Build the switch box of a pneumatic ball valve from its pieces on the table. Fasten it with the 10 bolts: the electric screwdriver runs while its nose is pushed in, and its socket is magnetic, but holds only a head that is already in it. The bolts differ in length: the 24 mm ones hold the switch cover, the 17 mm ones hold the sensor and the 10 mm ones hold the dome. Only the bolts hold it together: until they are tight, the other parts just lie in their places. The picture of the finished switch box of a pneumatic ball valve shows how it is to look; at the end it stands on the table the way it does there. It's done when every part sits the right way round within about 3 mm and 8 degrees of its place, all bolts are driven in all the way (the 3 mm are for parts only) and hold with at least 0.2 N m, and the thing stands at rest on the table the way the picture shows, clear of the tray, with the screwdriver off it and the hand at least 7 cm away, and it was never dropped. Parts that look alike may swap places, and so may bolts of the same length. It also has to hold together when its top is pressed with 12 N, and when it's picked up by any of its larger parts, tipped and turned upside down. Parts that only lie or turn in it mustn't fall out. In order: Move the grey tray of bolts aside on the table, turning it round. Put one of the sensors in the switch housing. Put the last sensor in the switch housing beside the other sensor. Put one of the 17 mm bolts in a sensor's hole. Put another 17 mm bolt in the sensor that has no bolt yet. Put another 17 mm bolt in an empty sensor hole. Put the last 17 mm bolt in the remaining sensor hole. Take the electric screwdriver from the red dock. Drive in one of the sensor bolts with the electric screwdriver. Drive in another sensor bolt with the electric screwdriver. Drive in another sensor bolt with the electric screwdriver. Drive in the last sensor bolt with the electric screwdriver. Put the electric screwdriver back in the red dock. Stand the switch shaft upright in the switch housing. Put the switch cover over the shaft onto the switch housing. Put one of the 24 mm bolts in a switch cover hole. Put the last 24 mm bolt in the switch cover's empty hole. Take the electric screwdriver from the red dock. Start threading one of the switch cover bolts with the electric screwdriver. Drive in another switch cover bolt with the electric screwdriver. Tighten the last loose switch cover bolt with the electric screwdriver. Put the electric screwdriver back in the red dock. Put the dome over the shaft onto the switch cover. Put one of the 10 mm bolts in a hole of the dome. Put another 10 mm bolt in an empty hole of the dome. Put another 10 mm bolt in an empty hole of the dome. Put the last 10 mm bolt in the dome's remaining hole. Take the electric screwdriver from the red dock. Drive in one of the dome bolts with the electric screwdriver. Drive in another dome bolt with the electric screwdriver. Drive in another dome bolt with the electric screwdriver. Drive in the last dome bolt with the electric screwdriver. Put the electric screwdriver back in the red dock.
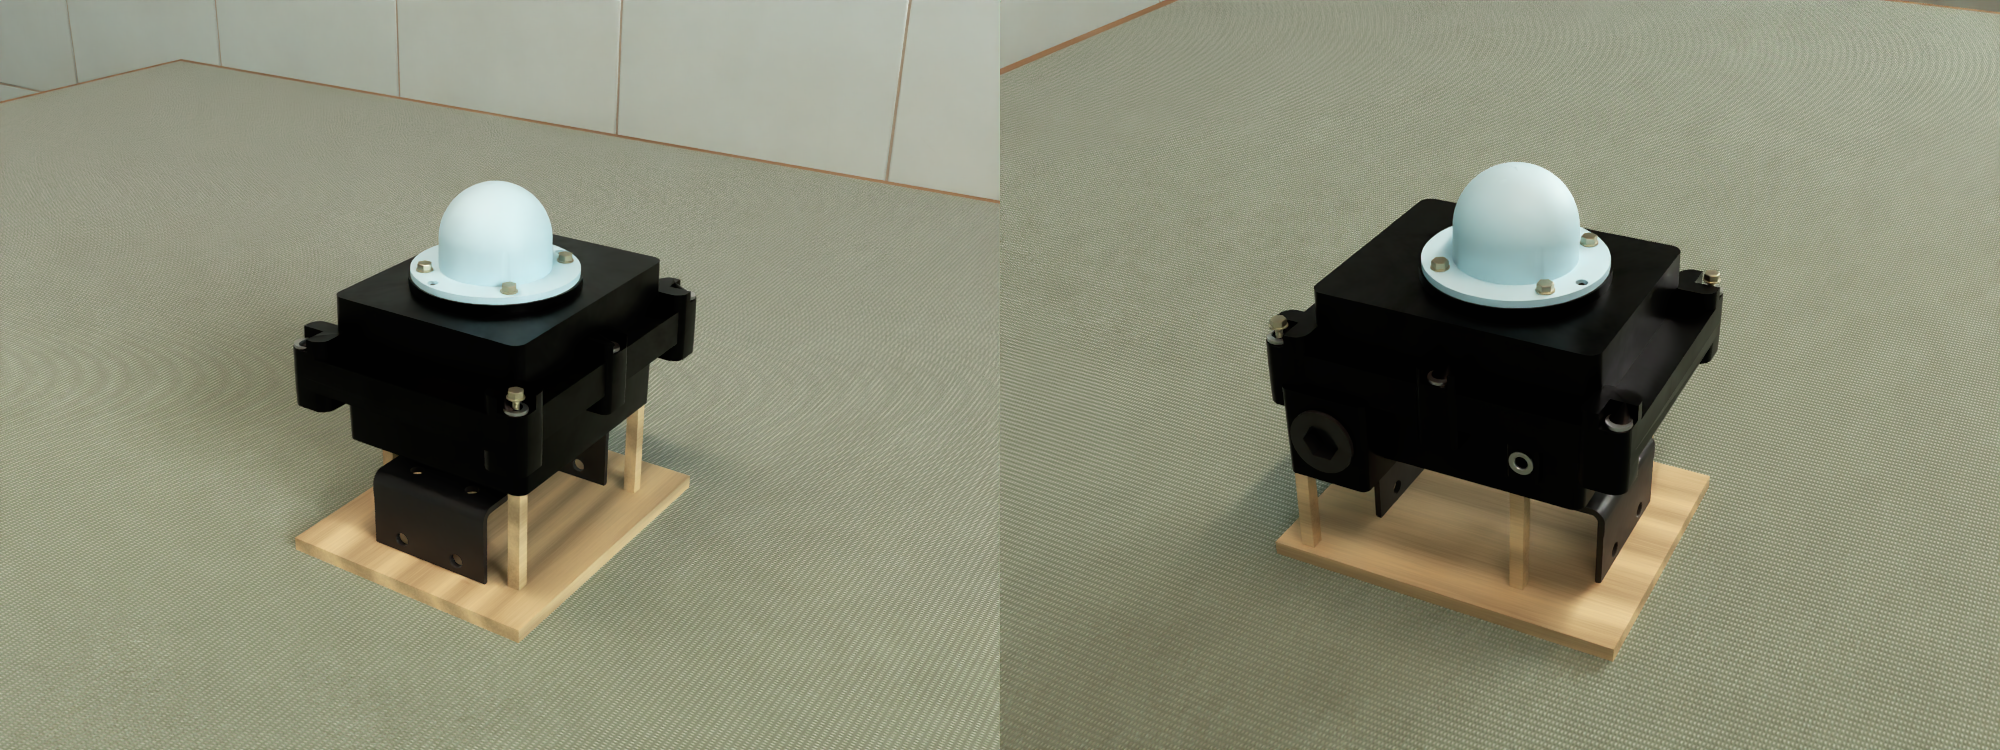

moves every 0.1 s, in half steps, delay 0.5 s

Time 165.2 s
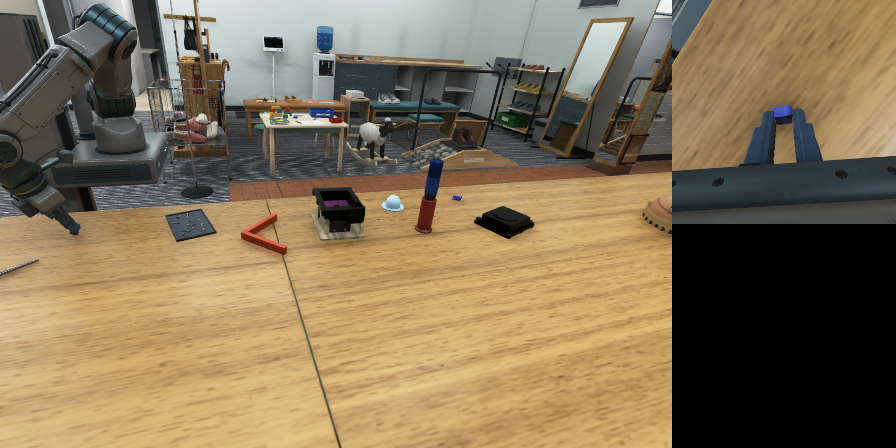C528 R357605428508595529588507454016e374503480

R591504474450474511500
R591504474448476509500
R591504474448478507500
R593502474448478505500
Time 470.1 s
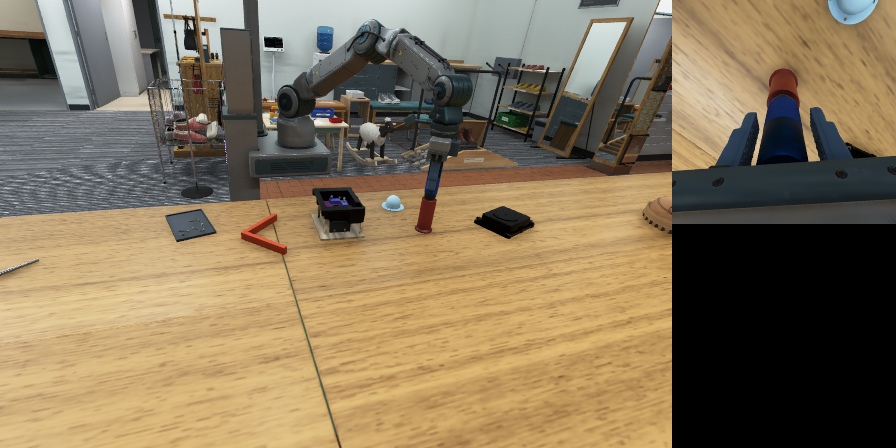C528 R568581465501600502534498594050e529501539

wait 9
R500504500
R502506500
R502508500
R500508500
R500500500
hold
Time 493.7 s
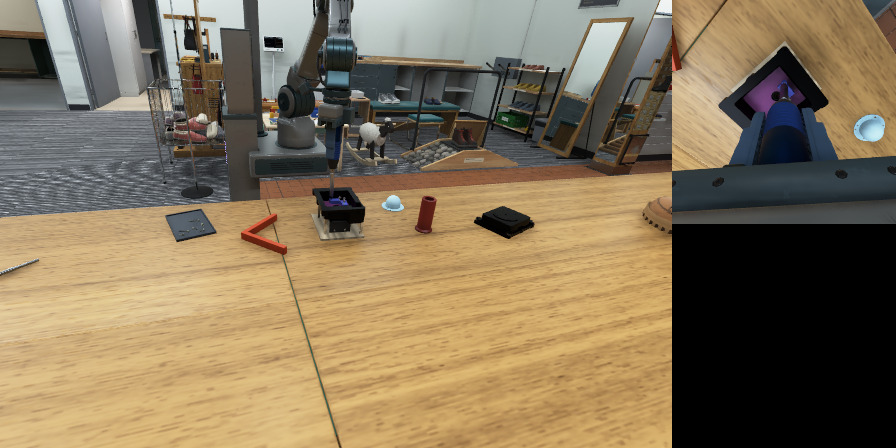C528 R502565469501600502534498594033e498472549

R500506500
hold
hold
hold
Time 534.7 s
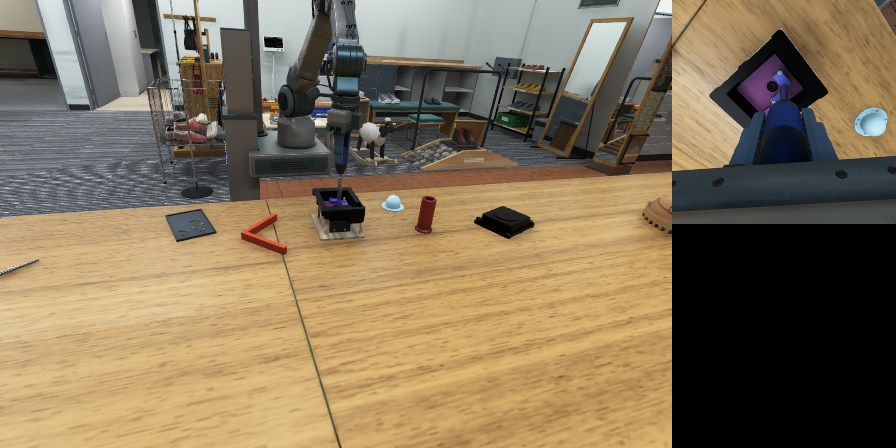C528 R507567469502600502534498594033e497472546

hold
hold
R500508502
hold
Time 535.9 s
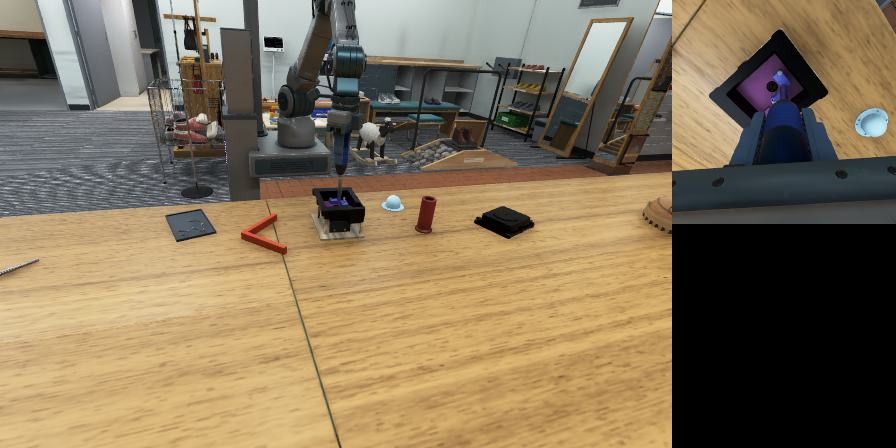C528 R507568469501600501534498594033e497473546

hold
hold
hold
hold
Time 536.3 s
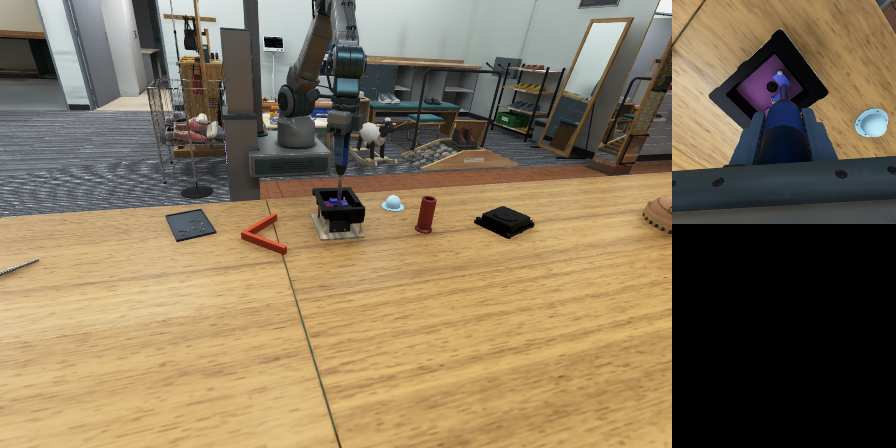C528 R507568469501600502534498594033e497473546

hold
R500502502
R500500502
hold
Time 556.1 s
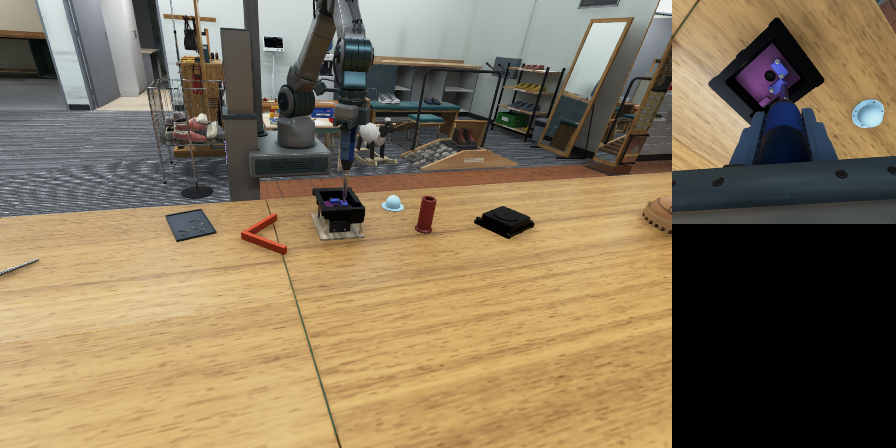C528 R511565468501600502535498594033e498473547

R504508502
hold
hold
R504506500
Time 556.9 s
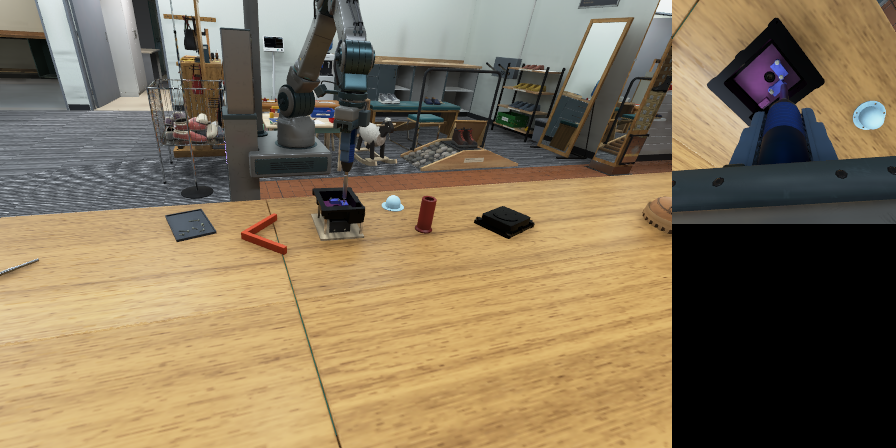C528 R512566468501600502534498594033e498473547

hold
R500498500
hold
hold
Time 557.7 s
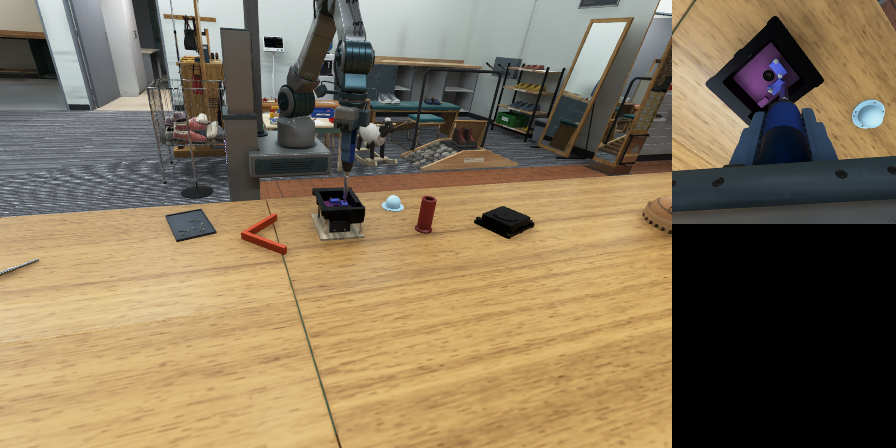C528 R512565468501600501534498594033e498473547

hold
hold
hold
hold
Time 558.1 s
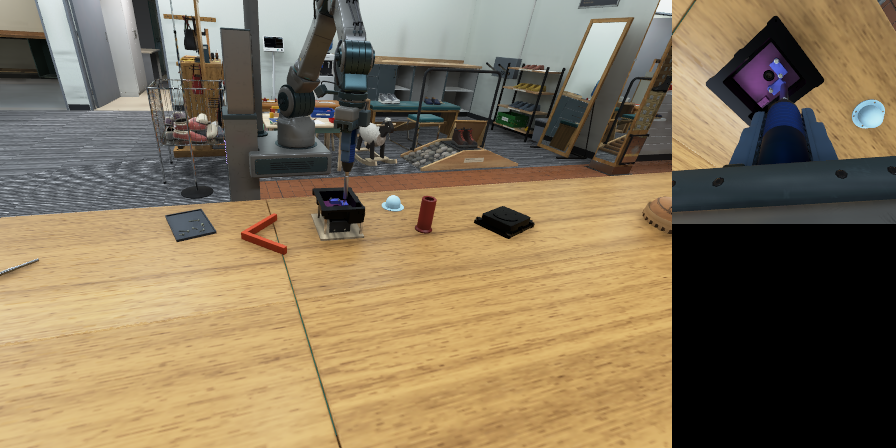C528 R512565468501600502534498594033e498473547

hold
hold
hold
hold
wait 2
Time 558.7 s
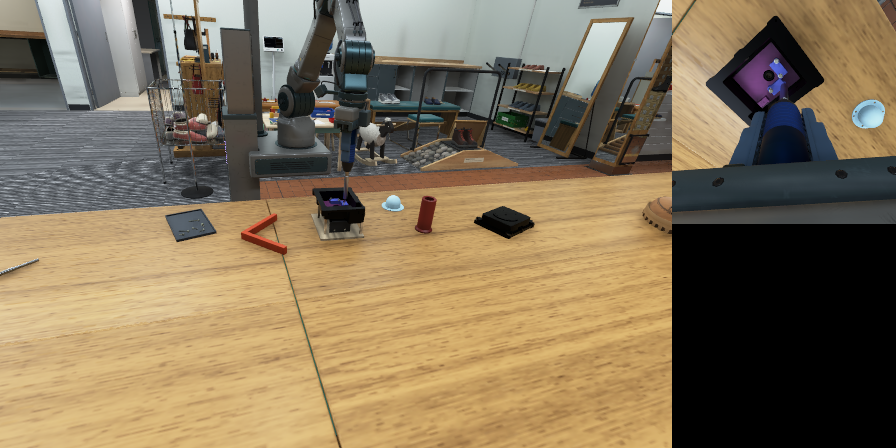C528 R512565468501600502534498594033e498473547

hold
hold
hold
hold
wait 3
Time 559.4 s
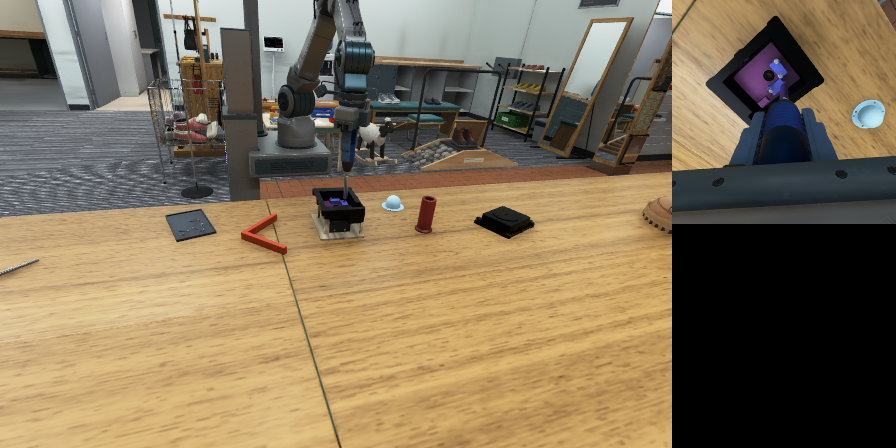C528 R512565468501600502534498594033e498473547

hold
R500502500
R502504500
R502506500
hold
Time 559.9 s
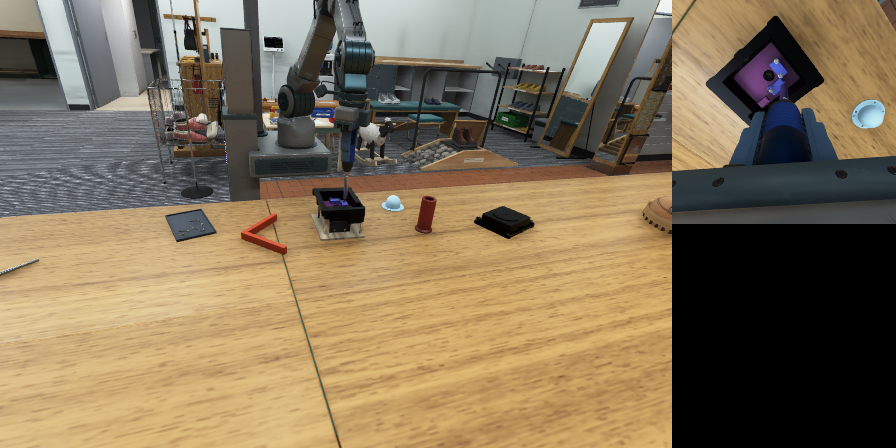C528 R512565468501600502534498594033e498473547

R500506500500500500500
hold
hold
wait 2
R500506500
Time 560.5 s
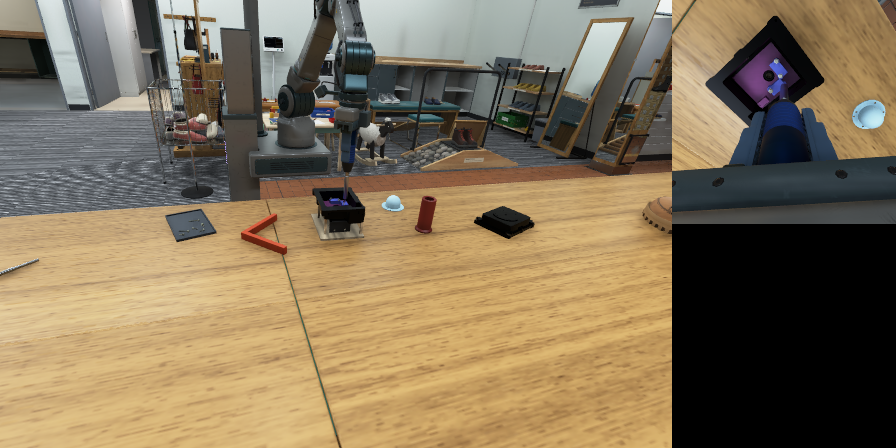C528 R512566468501600502534498594033e498473546

hold
hold
R500506500
hold
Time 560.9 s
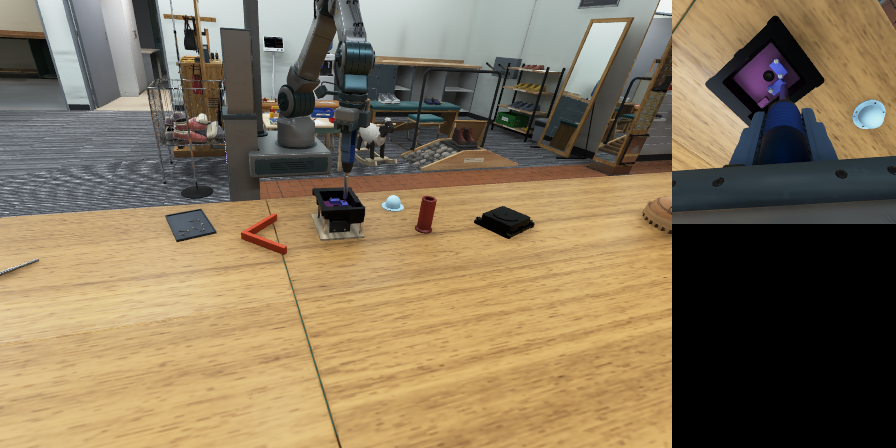C528 R512566468501600502534498594033e498473546

hold
hold
R500506500
hold
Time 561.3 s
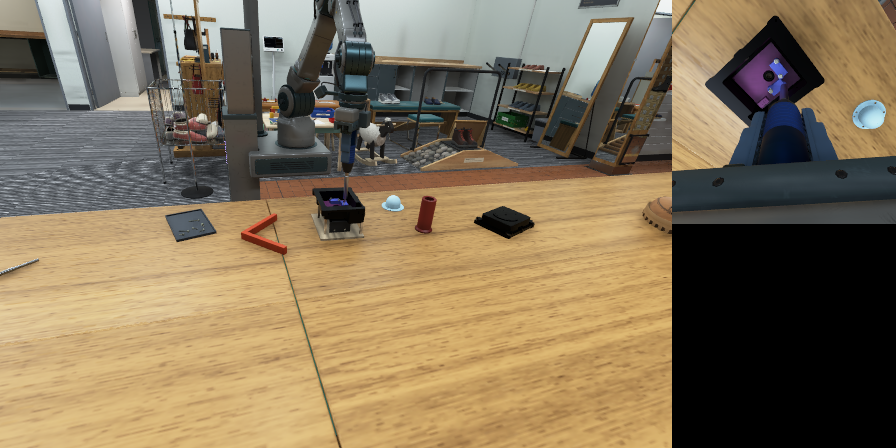C528 R512566468501600502534498594033e498473546

hold
R500506500
hold
R500506500
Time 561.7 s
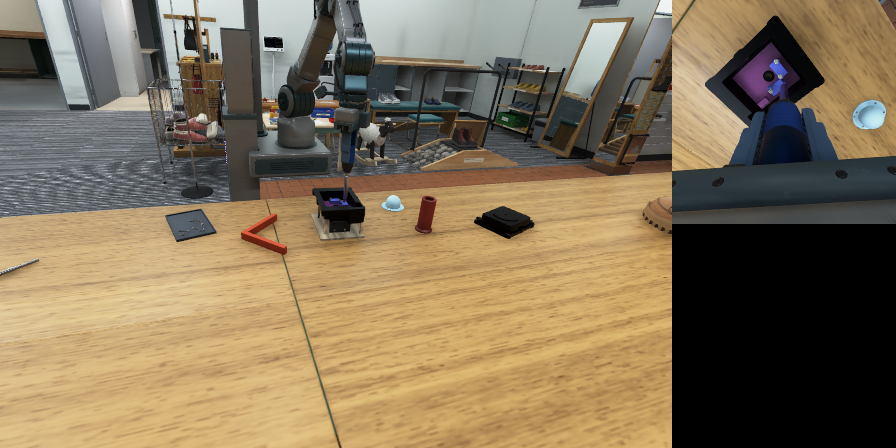C528 R512566468501600502534498594033e498473546

hold
R500506500
hold
R500506500
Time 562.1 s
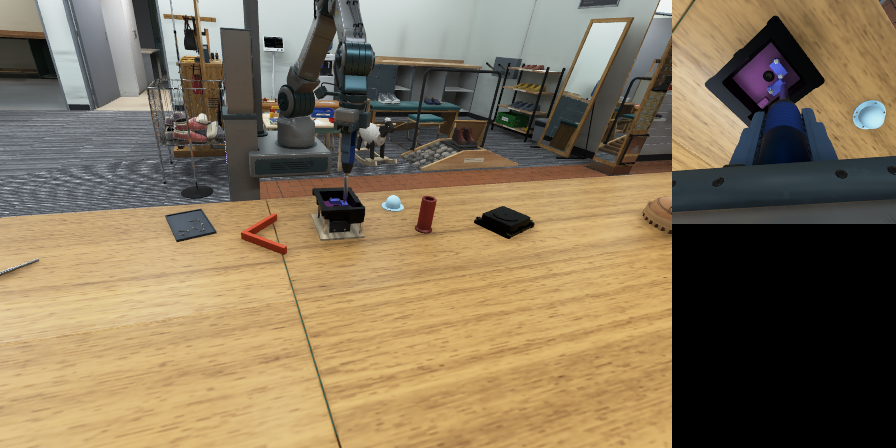C528 R512566468501600502534498594033e498473546

hold
R500508502
hold
hold
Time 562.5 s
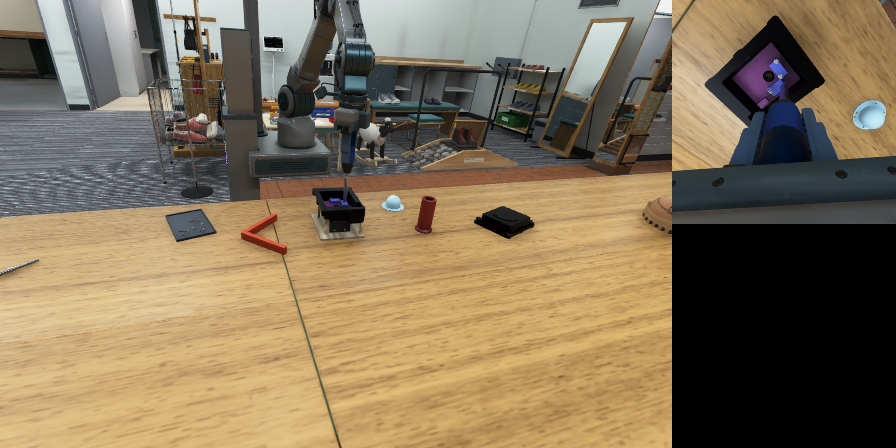C528 R512567468501600502534498594033e498473546

hold
hold
R500506500
hold
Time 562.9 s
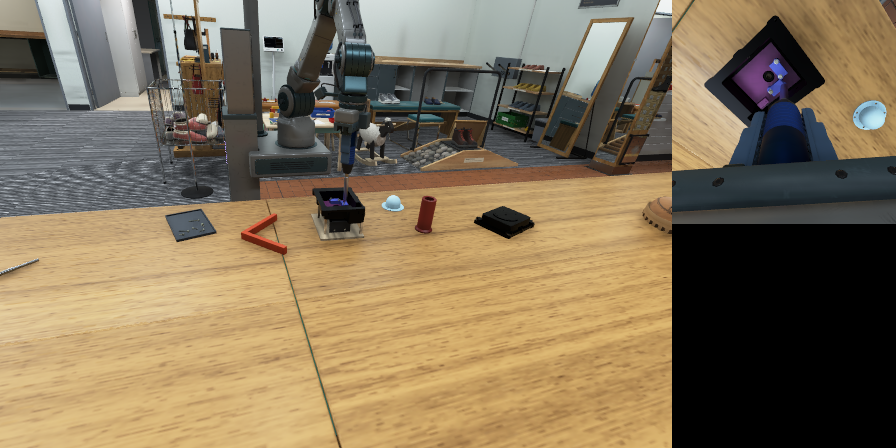C528 R512567468501600501534498594033e498473546

hold
R500508500
hold
hold
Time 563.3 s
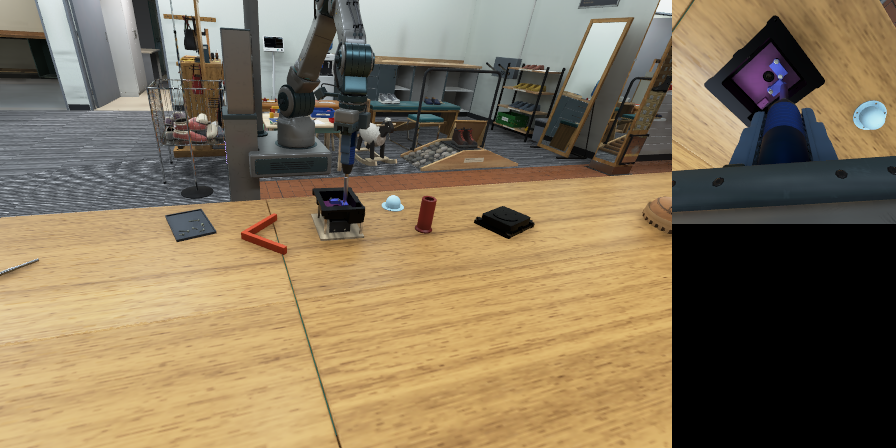C528 R512567468501600501534498594033e498473546

hold
hold
hold
hold
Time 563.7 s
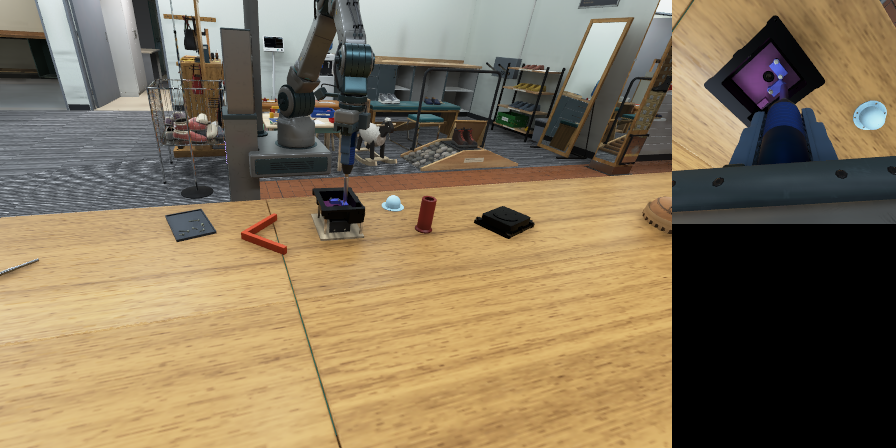C528 R512567468501600502534498594033e498473546

R500508500
hold
hold
hold
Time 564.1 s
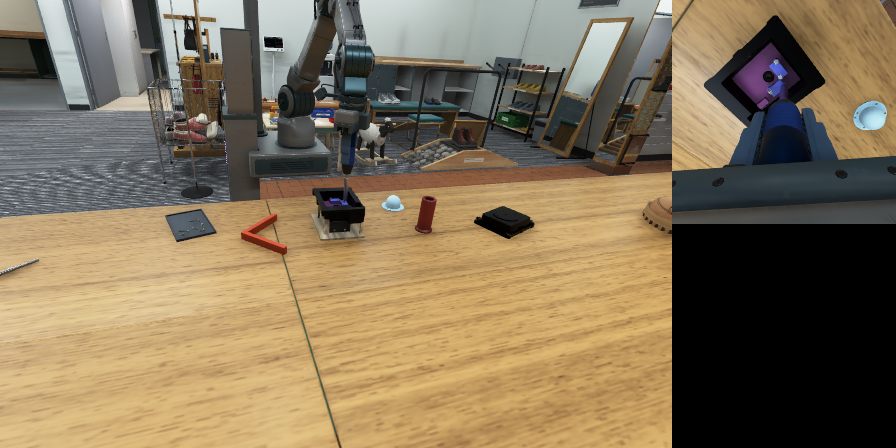C528 R512567468501600502534498594033e498473546

R500508500
hold
hold
R500508500
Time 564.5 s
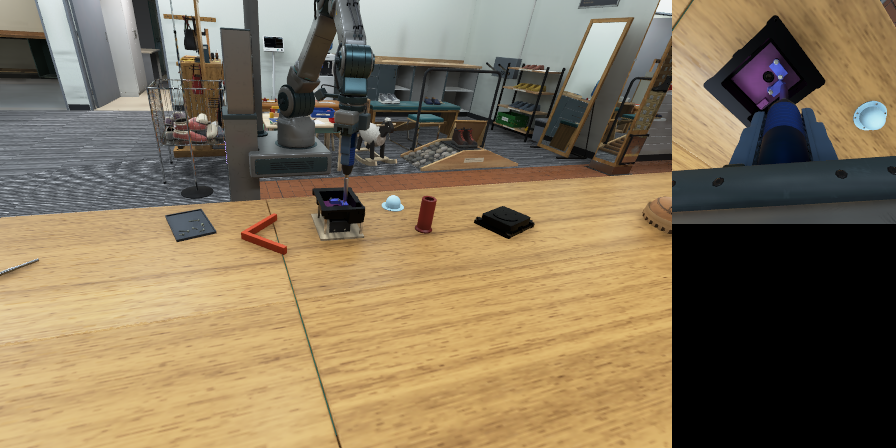C528 R512567468501600502534498594033e499473546

hold
R500508500
R500510500
hold
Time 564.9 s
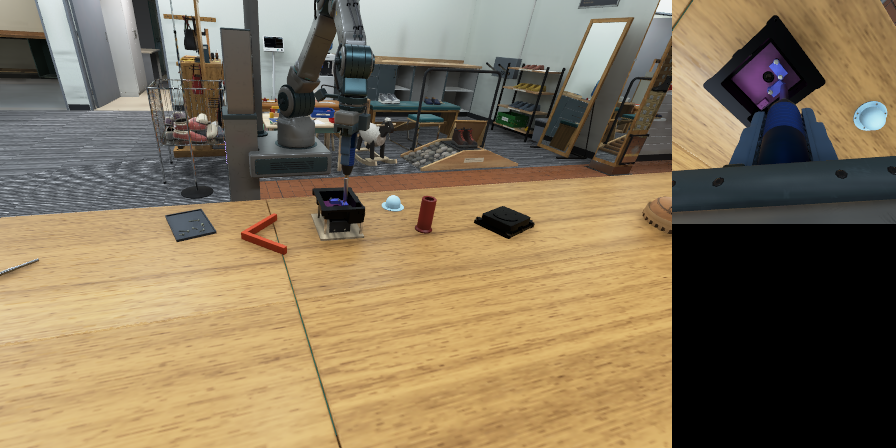C528 R512568468501600502534498594033e499473546

R500510500
R500510500
R500512500
R500498500
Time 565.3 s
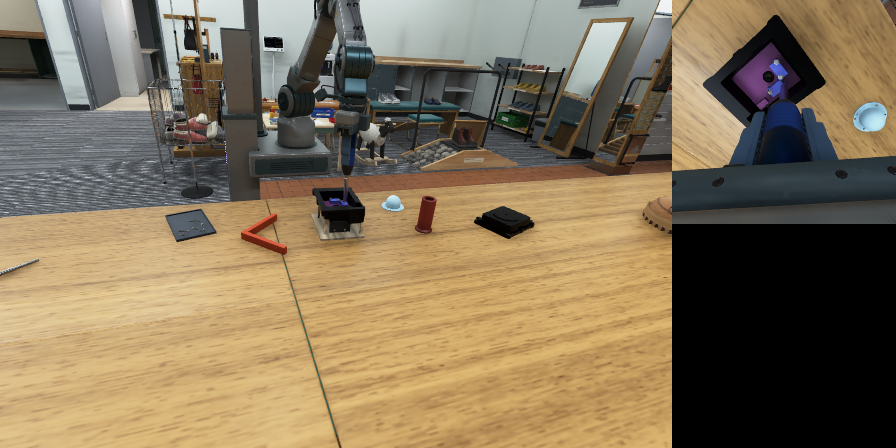C528 R512568468501600502534498594033e499474546

hold
R500502500
hold
hold
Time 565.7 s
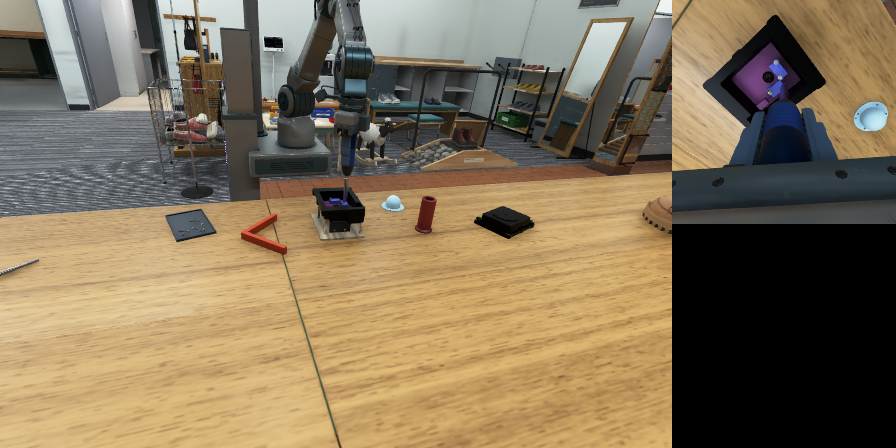C528 R512568468501600502534498594033e499474545

hold
hold
R500502500
R500500500
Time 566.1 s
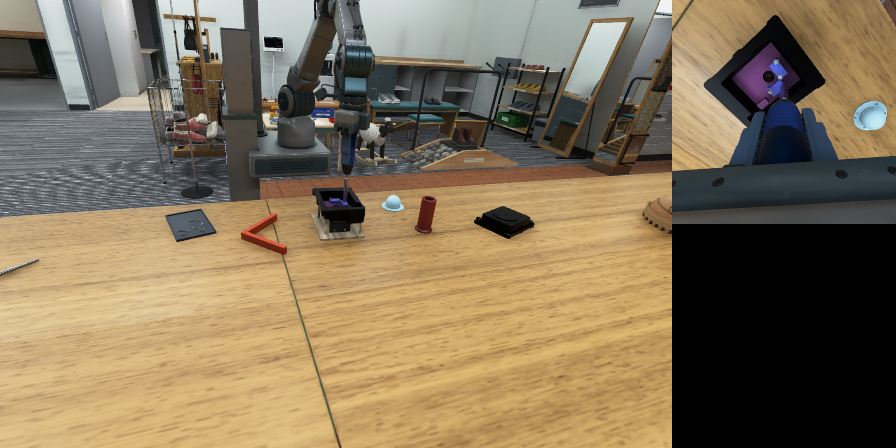C528 R512567468501600502534498594033e499473546

hold
hold
hold
hold
hold
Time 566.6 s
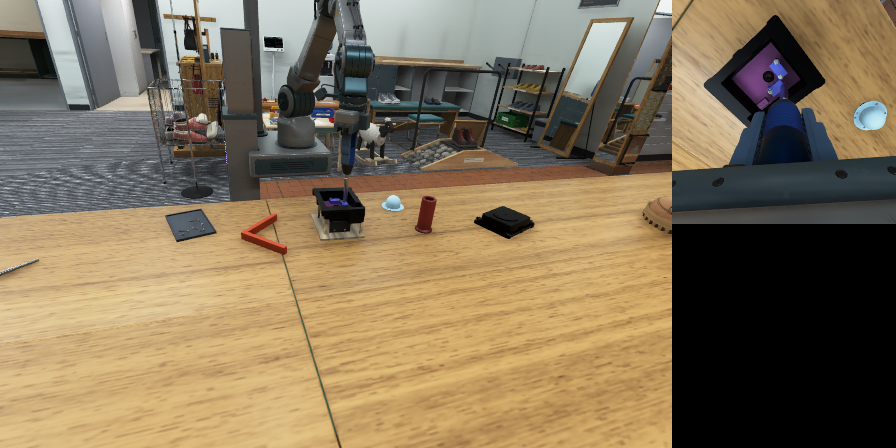C528 R512567468501600502534498594033e498473546

hold
hold
hold
hold
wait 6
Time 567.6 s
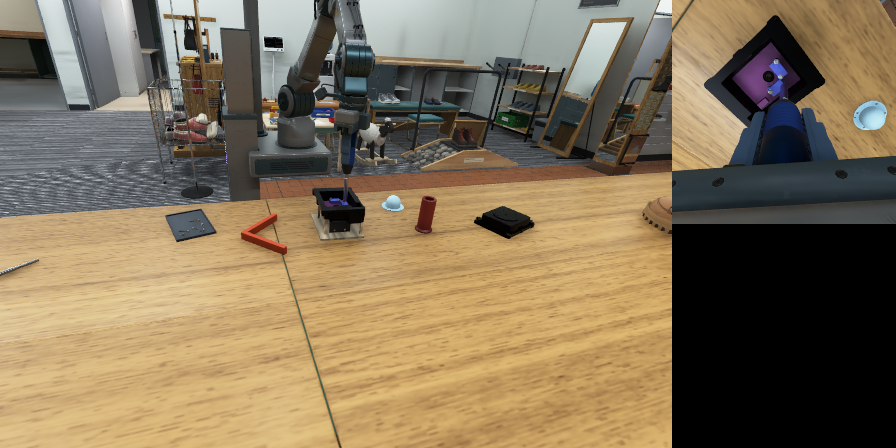C528 R512567468501600502534498594033e498473546

hold
R500504500
R500506500
hold
R500506500
R500506500
R500508500
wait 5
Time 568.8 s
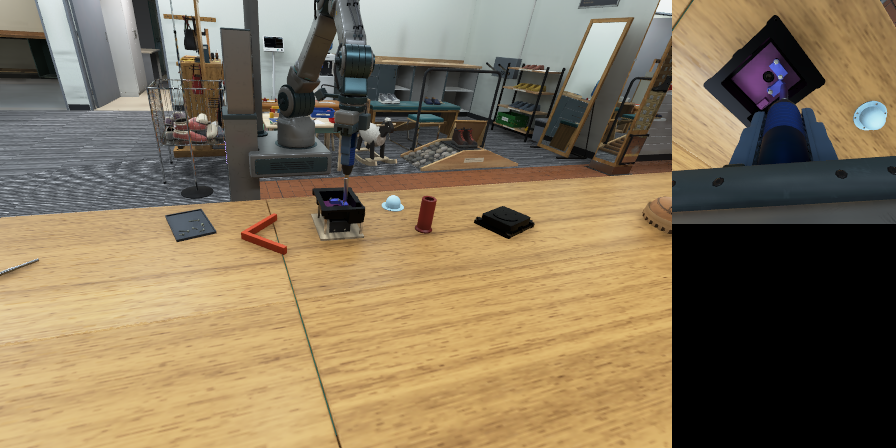C528 R512568468501600502534498594033e499473546

hold
hold
hold
hold
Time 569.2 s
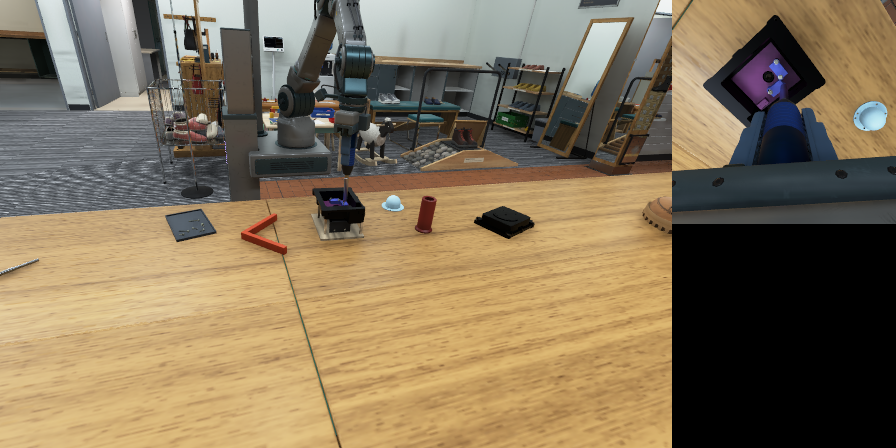C528 R512568468501600502534498594033e499473546

hold
hold
hold
hold
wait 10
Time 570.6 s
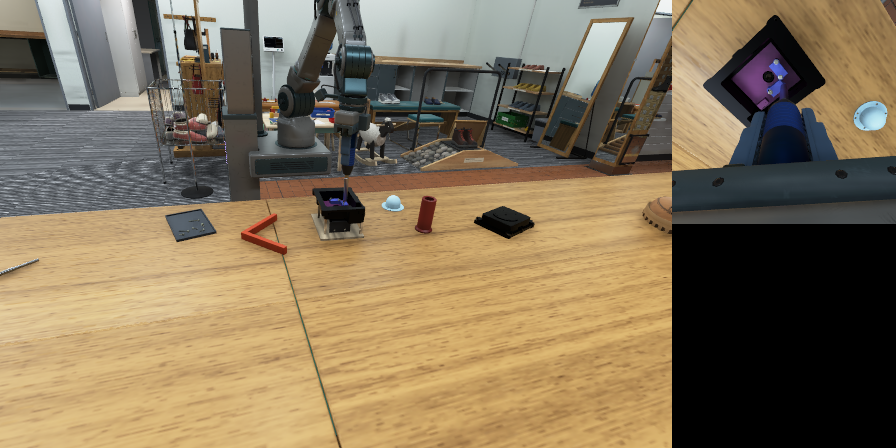C528 R512568468501600502535498594033e499473546

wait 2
R500504500
R500498500
R500490498
R500482496
R502472488
R502470484
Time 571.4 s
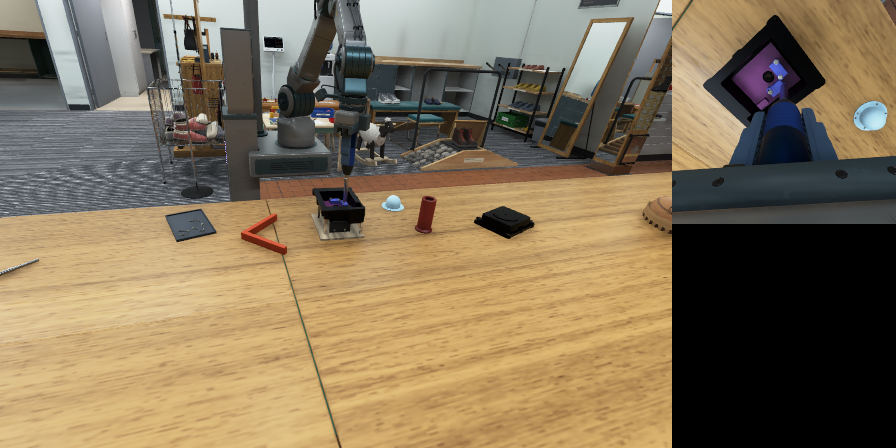C528 R512568468501600502535498594033e499473546

R502476482
R502482482
R500488486
R500494492
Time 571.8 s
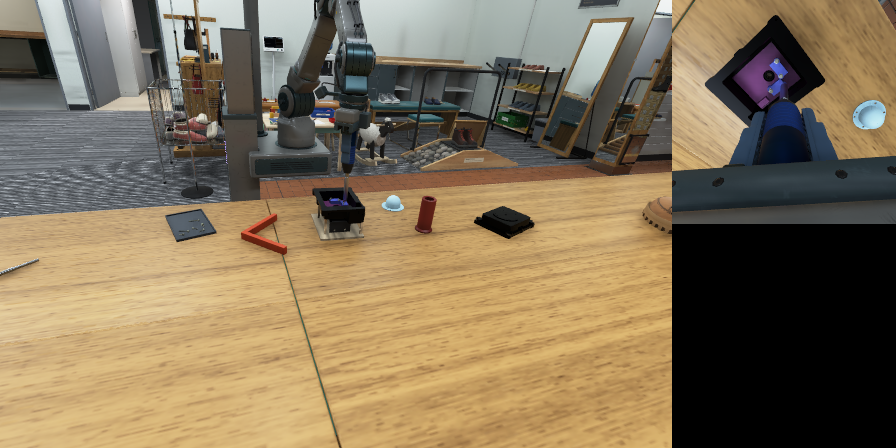C528 R512565467501600502534498594033e498473546

hold
hold
hold
R500498500
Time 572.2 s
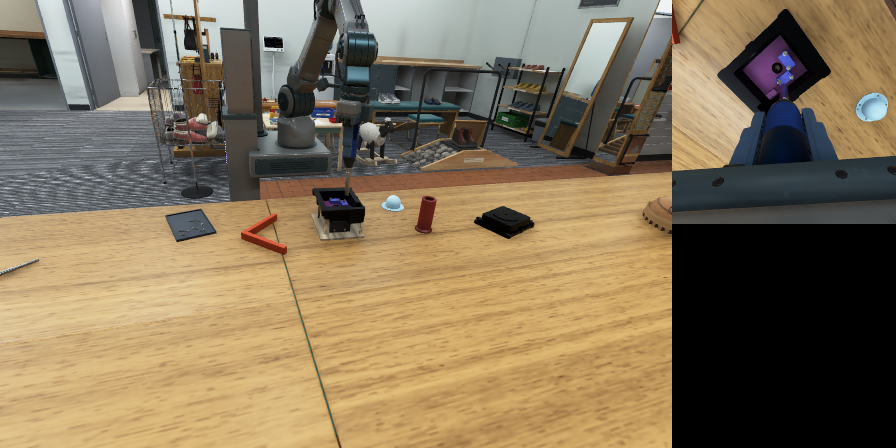C528 R512561464501600502535498594033e498474544

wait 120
R498500500
R496502500
R494506500
R494506500
R496506500
R496506500
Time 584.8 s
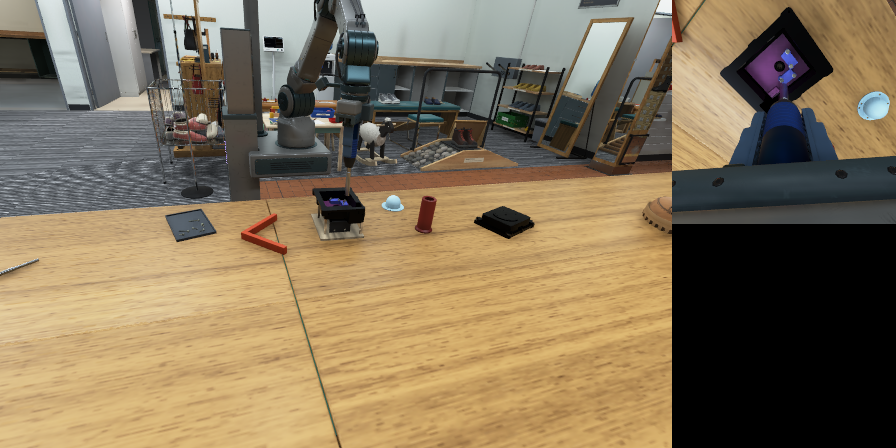C528 R512561463501600502534498594033e498474544

R498508500
R498508500
R500508500
R500506500
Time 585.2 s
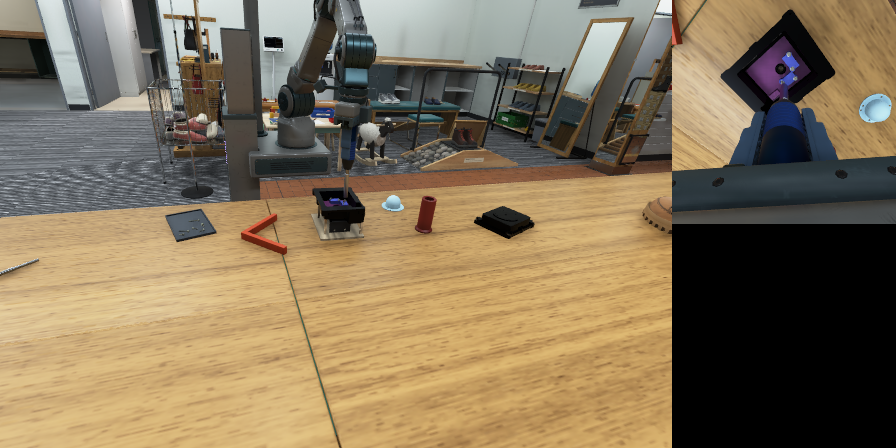C528 R511563463501600502535498594033e498475543

R500504500
R500502500
R500502500
R500504500
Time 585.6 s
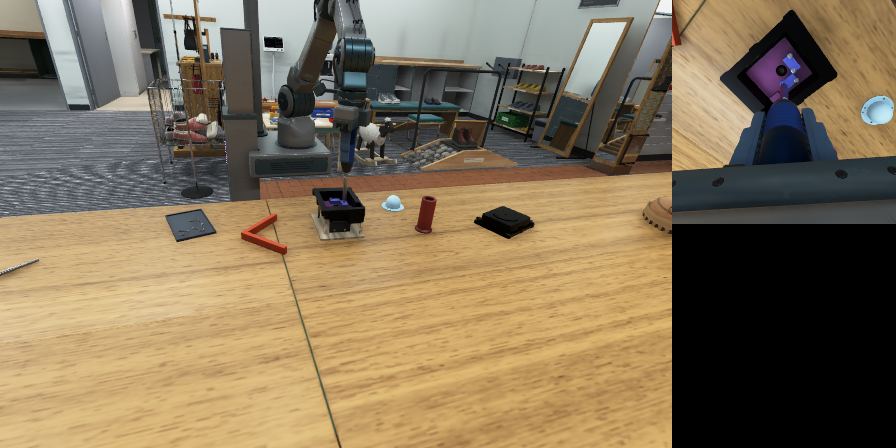C528 R511565463501600502534498594033e499475543

R500504500
R500506500
hold
hold
